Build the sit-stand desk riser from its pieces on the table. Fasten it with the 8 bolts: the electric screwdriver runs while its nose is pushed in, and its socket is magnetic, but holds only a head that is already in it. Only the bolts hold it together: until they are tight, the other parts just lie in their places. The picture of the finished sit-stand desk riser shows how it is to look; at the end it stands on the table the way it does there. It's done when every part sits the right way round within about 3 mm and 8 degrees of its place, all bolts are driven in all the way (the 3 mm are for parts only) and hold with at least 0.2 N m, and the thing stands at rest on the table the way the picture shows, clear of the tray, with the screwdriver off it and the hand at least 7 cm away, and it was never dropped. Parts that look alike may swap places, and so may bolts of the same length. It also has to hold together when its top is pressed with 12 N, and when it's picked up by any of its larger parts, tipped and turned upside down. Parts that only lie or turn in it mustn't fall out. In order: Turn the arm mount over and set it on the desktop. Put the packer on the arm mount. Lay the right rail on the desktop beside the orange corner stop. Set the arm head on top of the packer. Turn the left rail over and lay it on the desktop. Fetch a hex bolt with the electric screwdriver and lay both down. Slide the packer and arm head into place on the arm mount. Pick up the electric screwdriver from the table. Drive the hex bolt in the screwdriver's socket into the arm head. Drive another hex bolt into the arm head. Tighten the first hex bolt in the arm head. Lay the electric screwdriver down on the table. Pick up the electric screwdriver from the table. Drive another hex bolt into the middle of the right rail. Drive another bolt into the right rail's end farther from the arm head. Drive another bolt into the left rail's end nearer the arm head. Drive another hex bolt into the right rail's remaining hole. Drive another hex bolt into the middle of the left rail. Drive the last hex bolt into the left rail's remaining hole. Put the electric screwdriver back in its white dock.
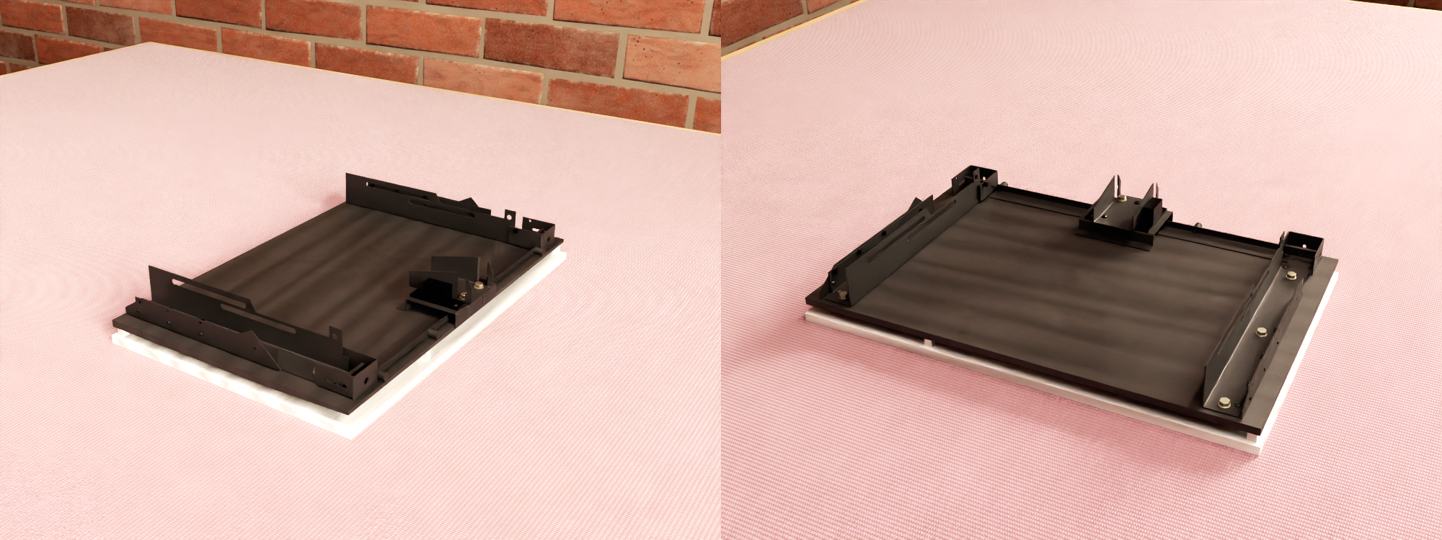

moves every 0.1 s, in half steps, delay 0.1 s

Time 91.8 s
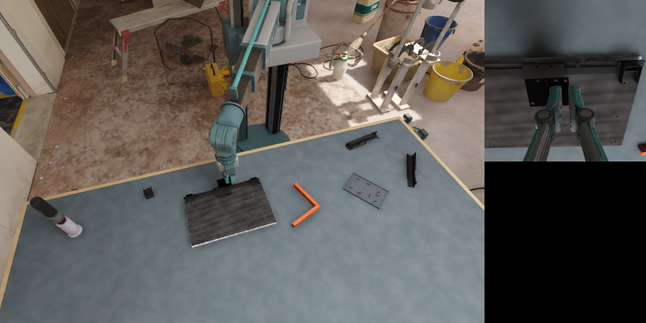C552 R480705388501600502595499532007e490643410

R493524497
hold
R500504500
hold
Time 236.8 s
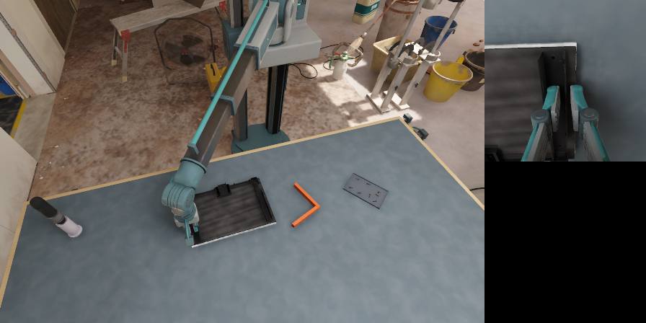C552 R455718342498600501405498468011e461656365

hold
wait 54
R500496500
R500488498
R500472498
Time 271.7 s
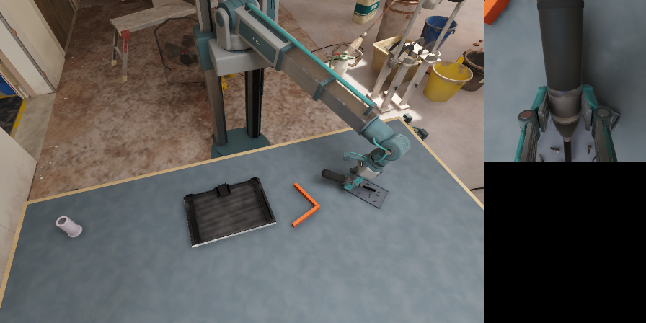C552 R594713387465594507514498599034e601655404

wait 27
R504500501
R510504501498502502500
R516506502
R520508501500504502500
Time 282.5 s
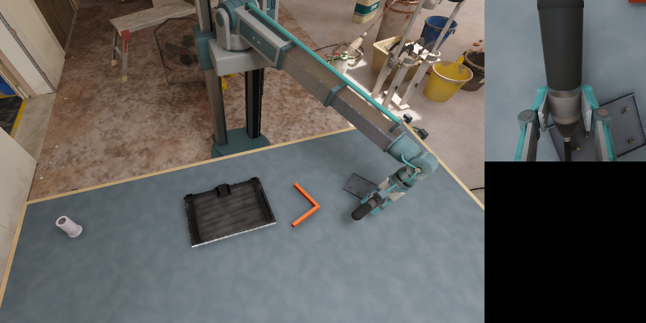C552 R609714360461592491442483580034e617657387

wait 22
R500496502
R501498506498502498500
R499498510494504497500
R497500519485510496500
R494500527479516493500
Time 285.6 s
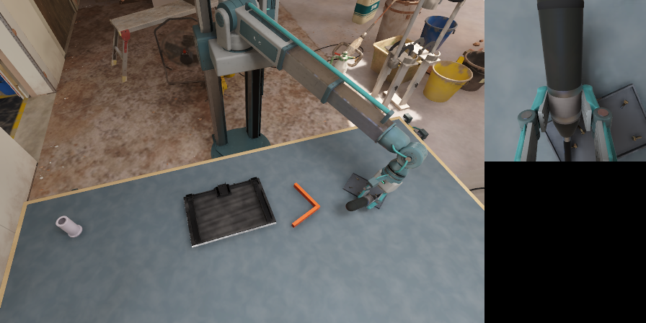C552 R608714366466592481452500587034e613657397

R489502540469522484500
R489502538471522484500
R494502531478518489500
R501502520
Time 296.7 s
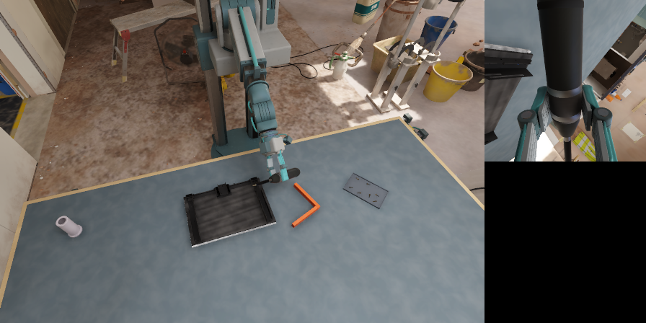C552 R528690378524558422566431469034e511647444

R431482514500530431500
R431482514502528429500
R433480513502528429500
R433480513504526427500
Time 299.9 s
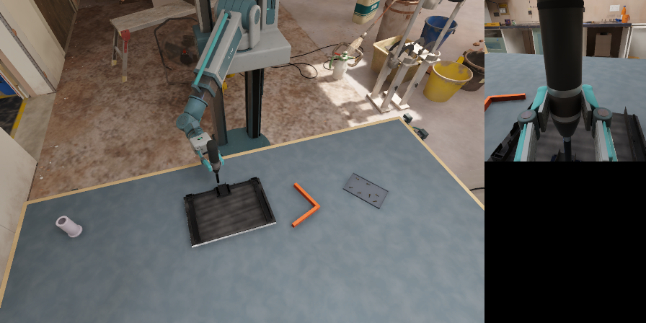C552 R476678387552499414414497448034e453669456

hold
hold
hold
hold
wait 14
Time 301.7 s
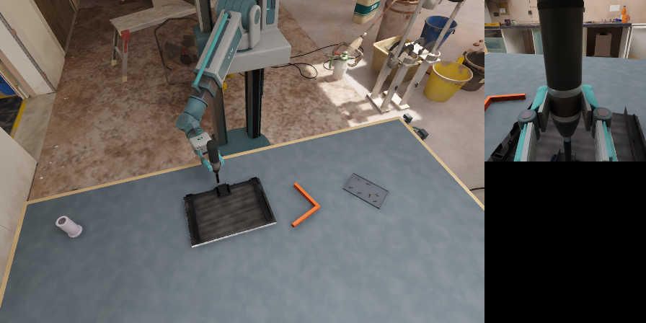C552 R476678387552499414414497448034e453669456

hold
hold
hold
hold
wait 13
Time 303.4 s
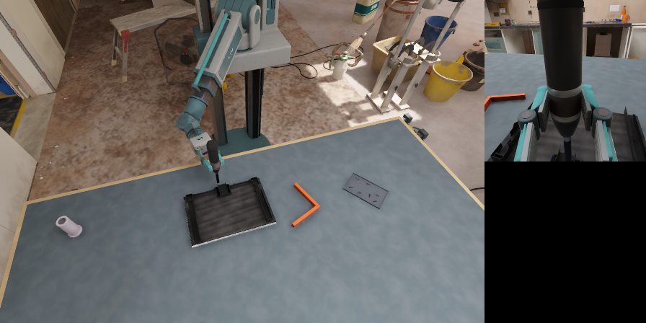C552 R476678387552499414414497448034e453669456

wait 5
R500502500
R500508502
R500516502
R500518502
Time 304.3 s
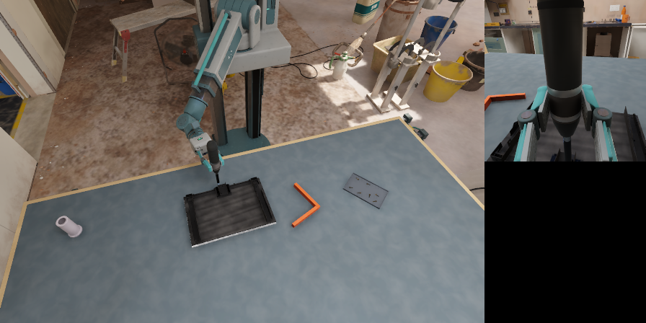C552 R476679387552499414414497448034e453670456

R498516502
R500510500
hold
R500502500
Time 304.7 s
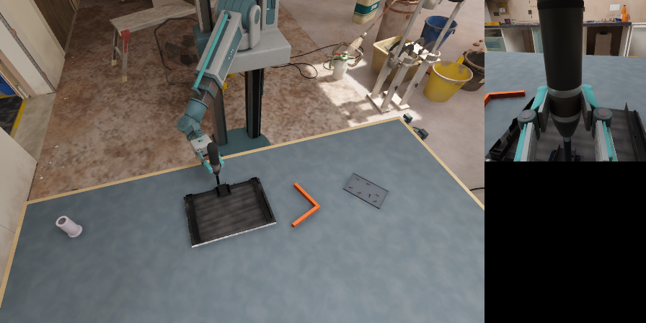C552 R475681387552499414414497448034e453672456

hold
hold
hold
hold
hold
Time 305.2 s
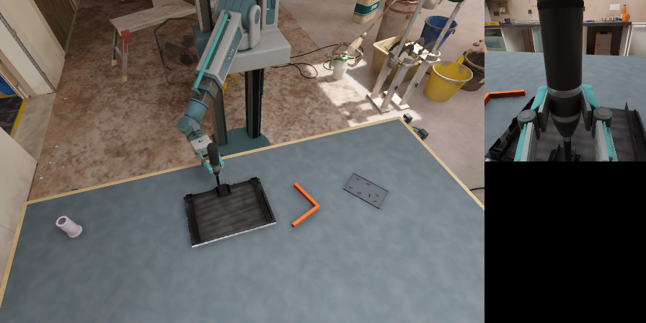C552 R475682387552499414414497448034e453672456

hold
hold
hold
hold
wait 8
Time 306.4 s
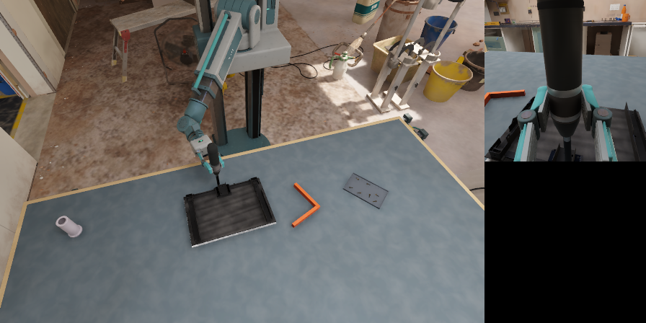C552 R475682387552499414414497448034e453672456

hold
hold
hold
hold
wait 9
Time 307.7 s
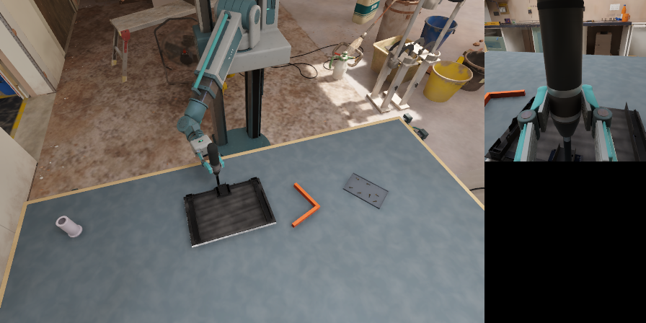C552 R475682387552499414414497448034e453672456

hold
hold
hold
hold
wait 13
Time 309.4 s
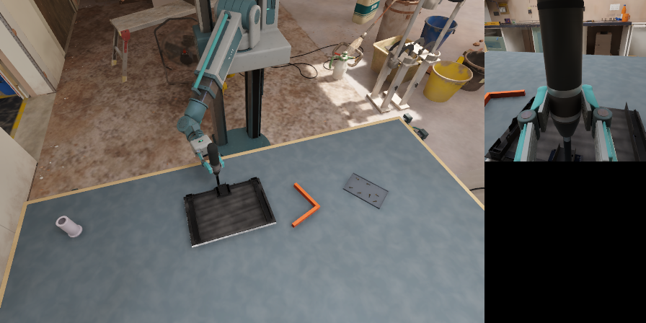C552 R475682387552499414414497448034e453672456

hold
R500500502
R502506502
R502510502
R504510501
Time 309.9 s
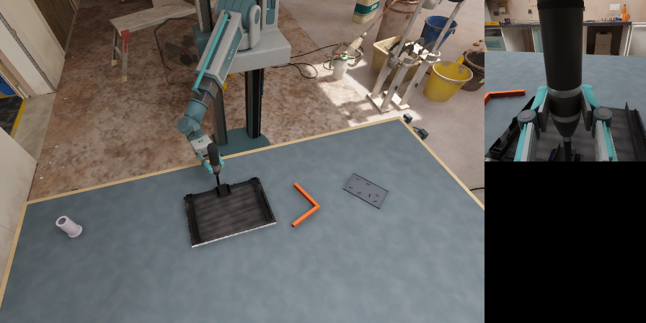C552 R476682388552499414414497448034e453673456

R502508502
hold
hold
R498500500
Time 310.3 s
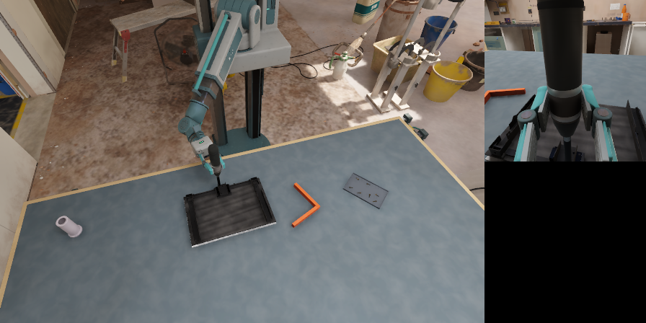C552 R476684388552499414414497448034e453674456

hold
R500500500
hold
R502500502
R500500502
R498500502
R498498500
R498498498
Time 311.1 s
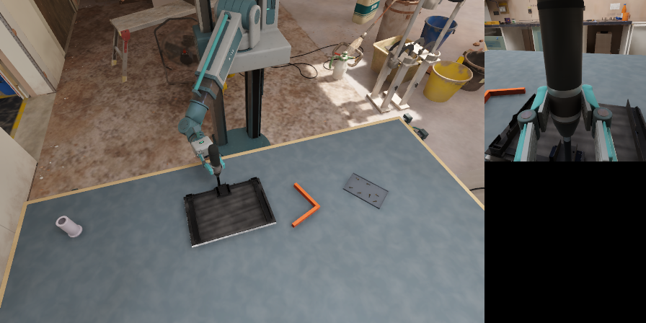C552 R476684388552499414414497448034e453674456

R500498498
R502498498
R504500499
R502502500
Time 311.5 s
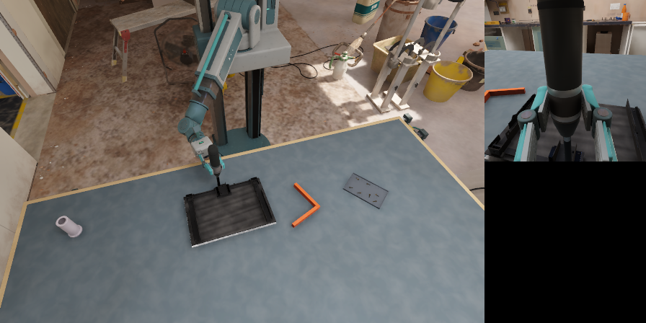C552 R476684388552499414414497448034e453674456

R500502502
R498502502
hold
hold
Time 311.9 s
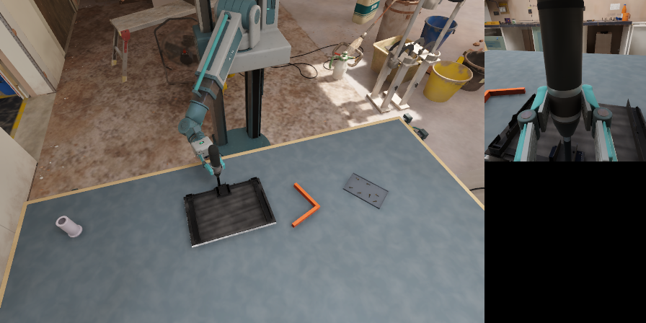C552 R476684388552499414414497448034e453675456

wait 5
R500502500
R498504500
R500508500
R500512500
R500514500
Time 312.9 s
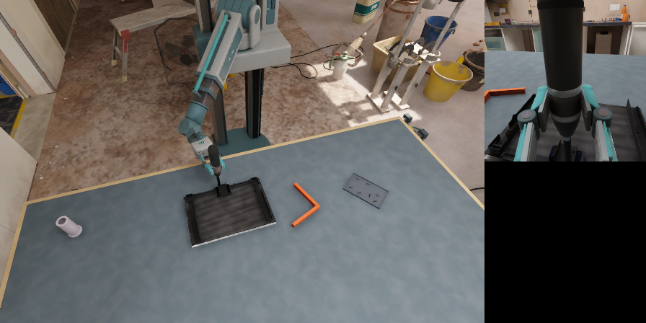C552 R476685388552498414414498448034e453675456

R500514500
hold
R498512498
R499514496
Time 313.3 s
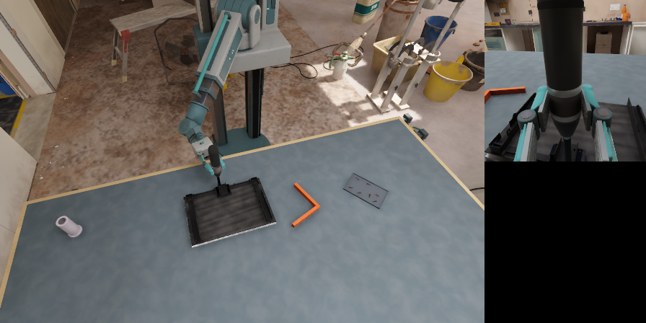C552 R476685388552498414414498448034e453676456

R500514498
hold
R499514496
hold
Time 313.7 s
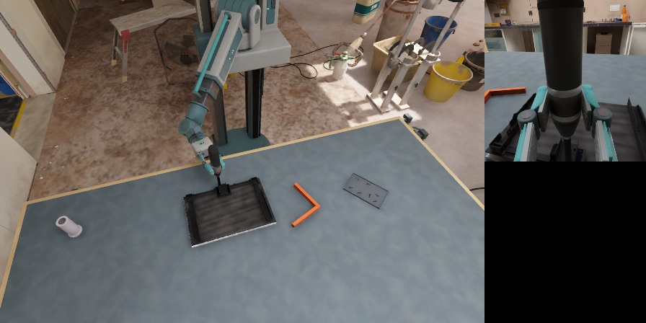C552 R476685388552497414414498448034e453676456

hold
R501516496
hold
hold
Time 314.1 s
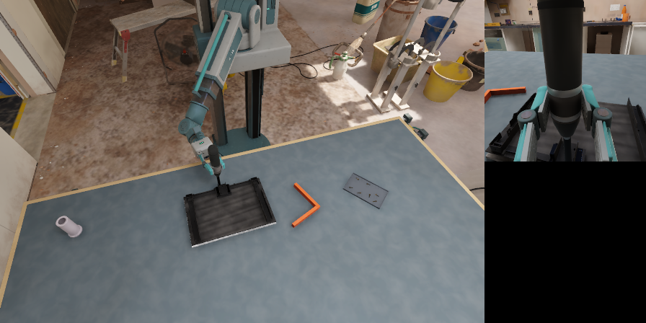C552 R476685389552498415415498448033e453676456

R499516494
hold
R501516496
hold
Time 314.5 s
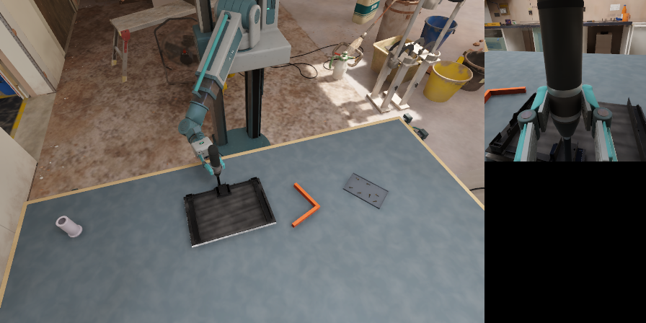C552 R476685388552498415415498448034e453676456

R499518496
hold
hold
hold
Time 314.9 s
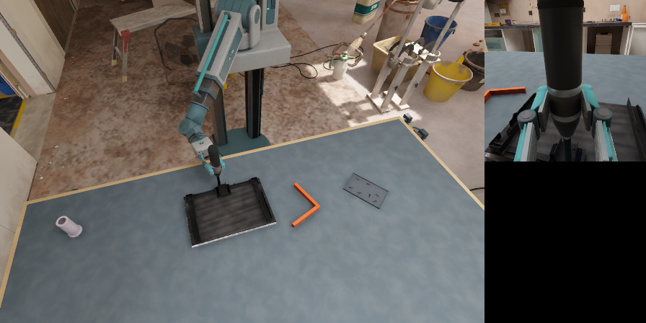C552 R476685389552498415415498448034e453676456

hold
R499520496
hold
hold
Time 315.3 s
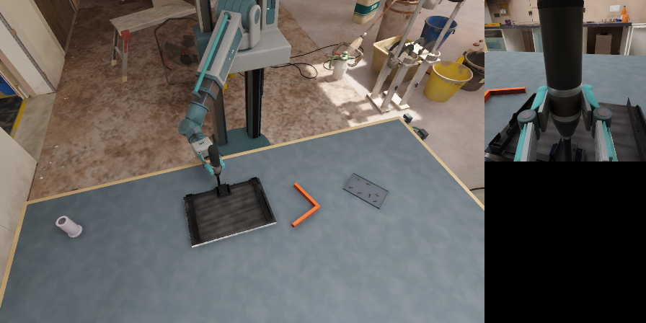C552 R476685389552497415415498448034e453677456

R499520494
hold
R501522496
hold
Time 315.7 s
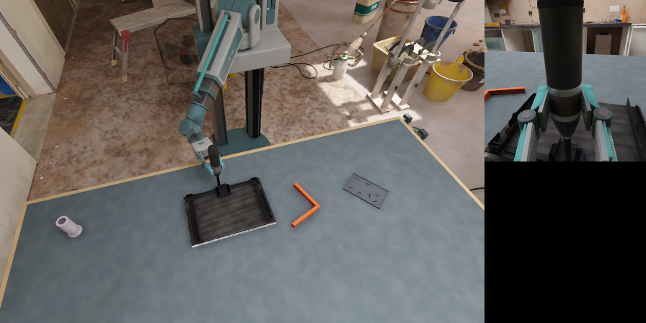C552 R476685389552498414414497448034e452677456

hold
R499518496
R499516496
hold
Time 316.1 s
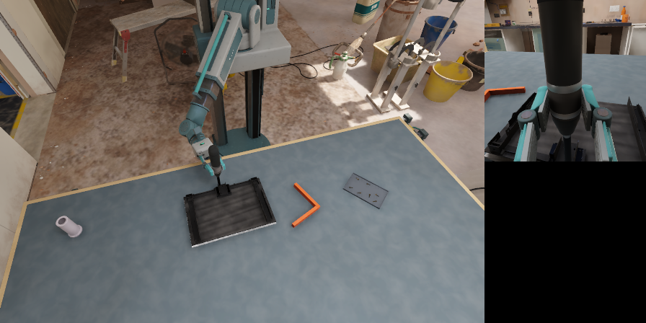C552 R476686388552497415415498448034e453677456

hold
R500516498
hold
hold
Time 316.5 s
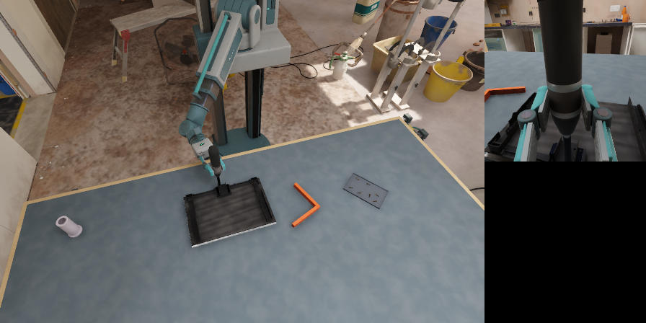C552 R476686388552497415415498448034e453678456

hold
R497518496
R498516498
R498516498
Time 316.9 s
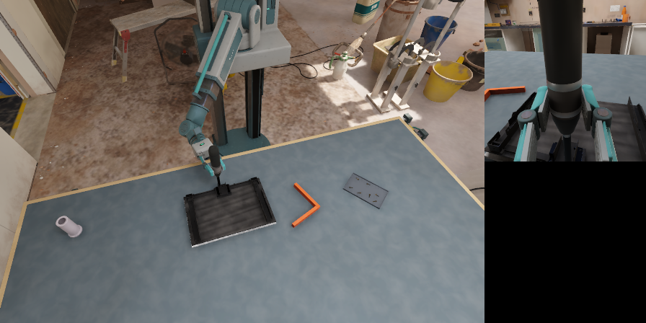C552 R476687388552497415414497448034e453678456

hold
hold
hold
R499512496
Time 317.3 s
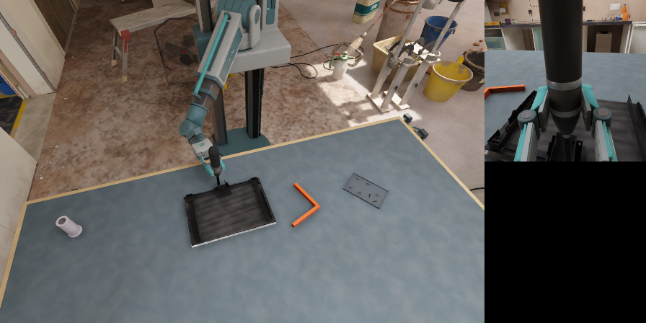C552 R476688388552499414414498448034e453678456

R500500500
hold
hold
R500500500
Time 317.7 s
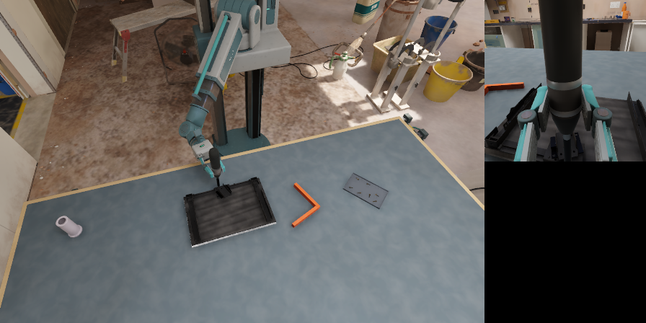C552 R476689388552499414414497448034e452679456

hold
hold
hold
hold
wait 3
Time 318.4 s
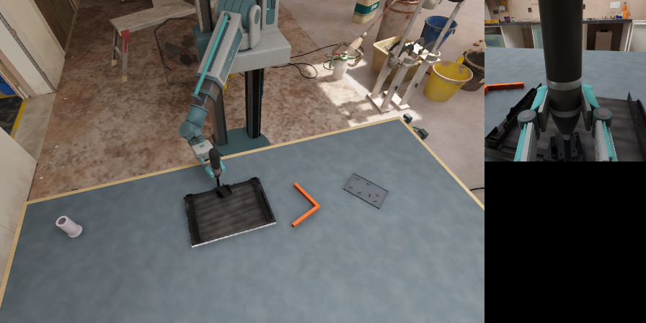C552 R476689388552499414414497448034e452679456

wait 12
R502500500
hold
hold
hold
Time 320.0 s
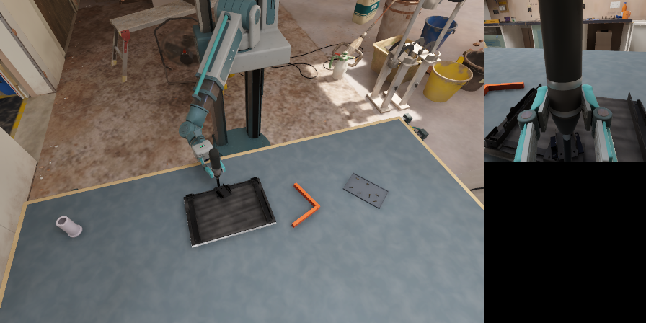C552 R476689388552499414414497448034e453679456

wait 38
R498500500
hold
R498498500
hold
R500498500
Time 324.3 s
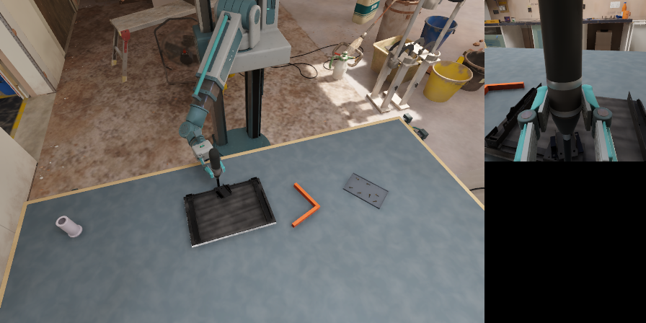C552 R476689388552499414414498448034e452679456

hold
hold
hold
hold
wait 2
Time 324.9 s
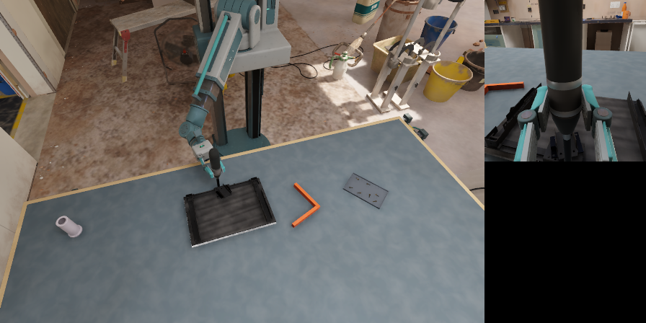C552 R476689388552499414414497448034e452679456

hold
hold
hold
hold
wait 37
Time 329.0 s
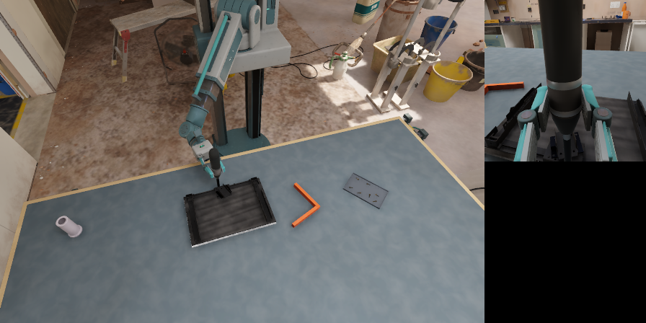C552 R476689388552499414414497448034e452679456

hold
hold
hold
hold
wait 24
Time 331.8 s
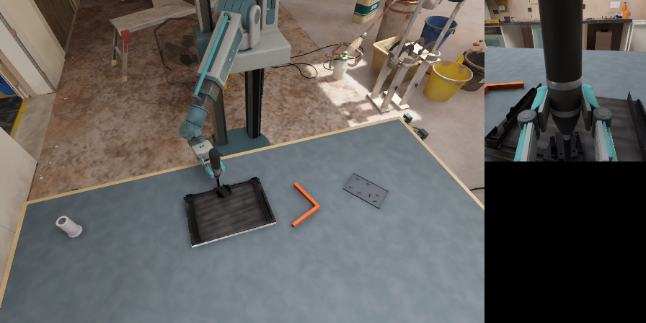C552 R476689388552499414414497448034e452679456

hold
hold
hold
hold
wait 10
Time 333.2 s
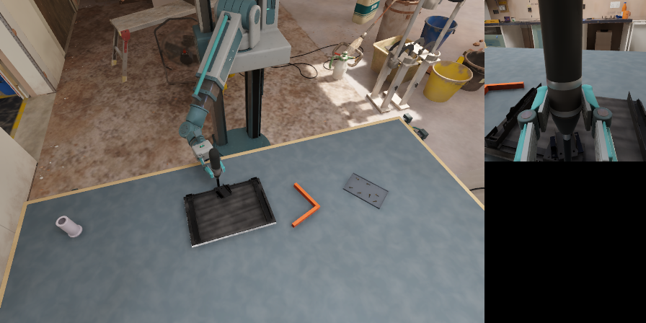C552 R476689388552499414414497448034e452679456

hold
hold
hold
hold
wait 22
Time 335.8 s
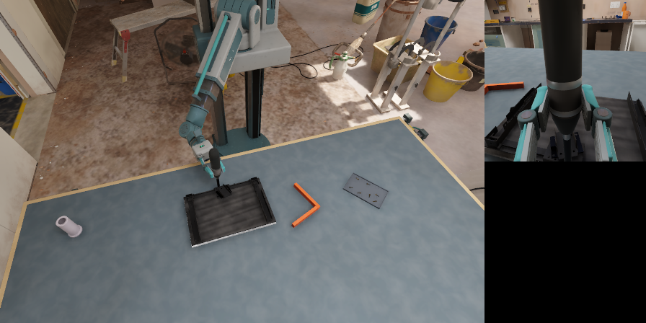C552 R476689388552499414414497448034e452679456

hold
hold
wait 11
R500494500
R502486500
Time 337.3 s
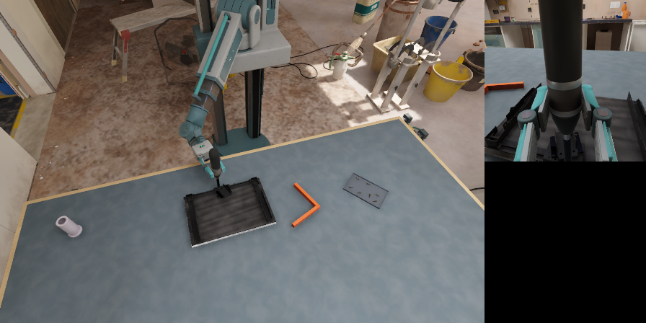C552 R476689388552499414414497448034e452679456

R502466500
R502446502
R502430502
R498428498500500502500
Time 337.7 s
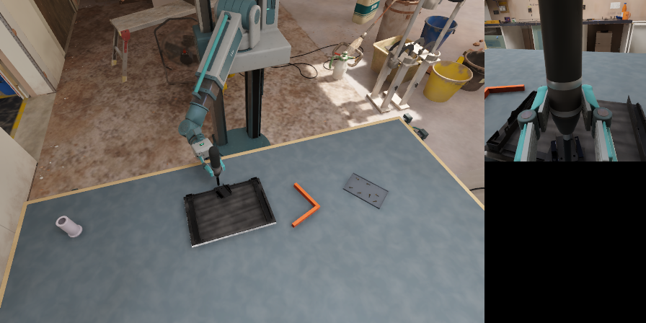C552 R476686388552499415415497448034e453676456

R480450485508500513500
R455480468516498526500
R430512449526496539500
R414534435531494548500
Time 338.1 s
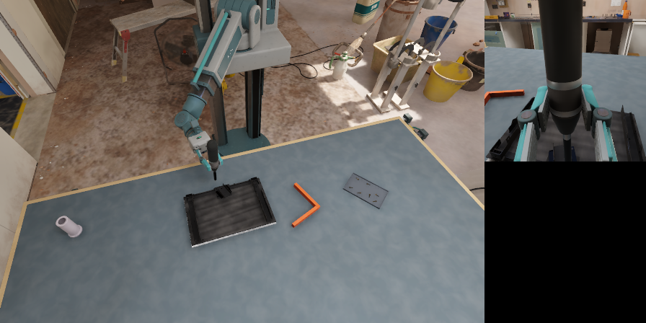C552 R474677386552505415415494448034e451666455

R403548429534492554500
R399554429536490556500
R399554429538486557500
R401554431538484555500
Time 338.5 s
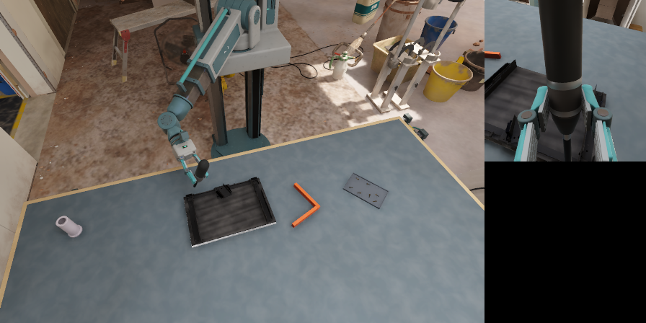C552 R461685375551534421421482442034e440659441

R401554427540482555500
R400556423540480553500
R402554423542478553500
R403552425541476551500
